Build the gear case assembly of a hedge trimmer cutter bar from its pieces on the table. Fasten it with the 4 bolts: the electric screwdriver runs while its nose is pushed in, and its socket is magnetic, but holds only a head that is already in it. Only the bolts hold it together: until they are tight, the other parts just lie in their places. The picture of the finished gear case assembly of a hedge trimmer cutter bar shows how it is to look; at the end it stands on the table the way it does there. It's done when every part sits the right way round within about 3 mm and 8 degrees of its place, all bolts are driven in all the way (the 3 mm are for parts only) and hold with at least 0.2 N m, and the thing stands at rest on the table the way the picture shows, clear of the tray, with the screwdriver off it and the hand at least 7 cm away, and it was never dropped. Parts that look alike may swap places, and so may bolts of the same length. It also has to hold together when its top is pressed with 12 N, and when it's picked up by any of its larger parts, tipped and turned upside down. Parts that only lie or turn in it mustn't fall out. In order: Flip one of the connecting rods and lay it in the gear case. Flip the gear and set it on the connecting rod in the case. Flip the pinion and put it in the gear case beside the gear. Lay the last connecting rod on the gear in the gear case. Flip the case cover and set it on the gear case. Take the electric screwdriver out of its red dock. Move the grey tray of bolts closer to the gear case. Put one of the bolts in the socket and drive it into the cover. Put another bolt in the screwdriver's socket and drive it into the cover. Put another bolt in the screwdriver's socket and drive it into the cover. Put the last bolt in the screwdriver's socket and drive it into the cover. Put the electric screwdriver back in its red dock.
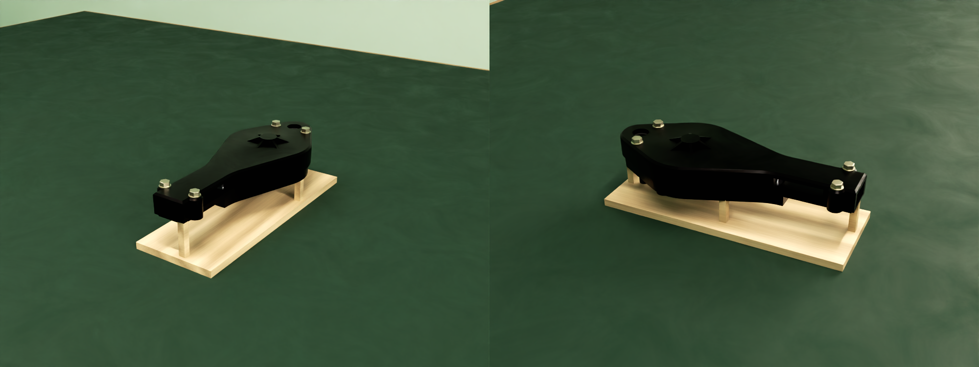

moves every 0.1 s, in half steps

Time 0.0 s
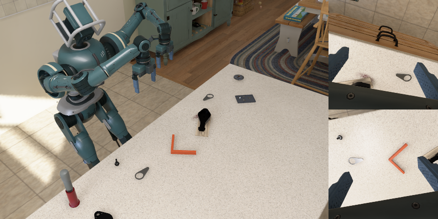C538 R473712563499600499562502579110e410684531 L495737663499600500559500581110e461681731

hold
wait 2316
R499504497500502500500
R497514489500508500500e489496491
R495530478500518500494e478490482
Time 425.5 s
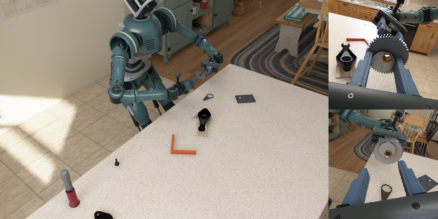C538 R537755647555509583578457454051e430744595 L549759661445503417416500555036e555757778

R531490536508494479496 L490492494496498510500e497506501
R527494536505496489500e533522511
R521498530 L500500500499500502500
R517498522
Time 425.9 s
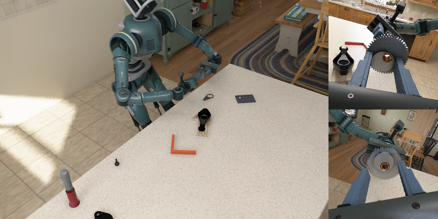C538 R543754654553500585575452454047e438750598 L548758660446500416416497554036e554758778

R506500513
R501500506
hold
hold
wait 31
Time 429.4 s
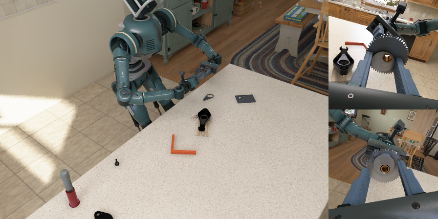C538 R544754656553500585575452454047e439751598 L548758660446500416416497554036e554758778

R504500505
R511500512
R514500516
R514500516
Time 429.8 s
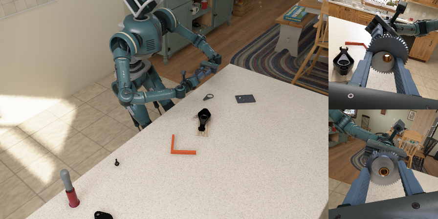C538 R546754658553500585575452454047e441751599 L548758660446500416416497554036e554758778

R509502513
hold
hold
R500500500500500500460
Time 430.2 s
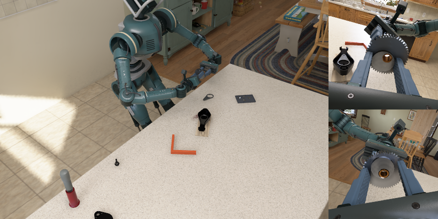C538 R547754659553500585575452454047e442752599 L548758660446500416416497554036e554758778

R500500500500500500460
R500500500500500500460
R500498500500500500463
hold
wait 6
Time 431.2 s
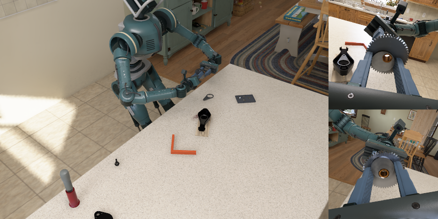C538 R547754659553501585575452454036e442751599 L548758660446499416416497554036e554758778

hold
hold
hold
hold
hold
hold
R500500500
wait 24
L500500500500500500514
L500500500500500500513
hold
